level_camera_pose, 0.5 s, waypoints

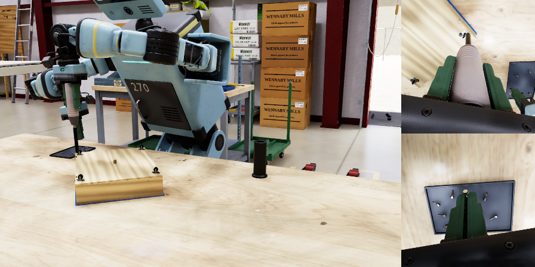R -449 341 1455, 14 99 -2, -24 1 -97, 2. L -401 188 1251, 3 100 -4, -78 5 62, 34. Base. Camera 1168, 0 22 97, 100 1 0
R388585614514599498476501403002 L400547563503600496422505562034 B500500500

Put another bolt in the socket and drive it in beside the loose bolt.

R394580605548587493481502402000 L400548563503600496422505562001
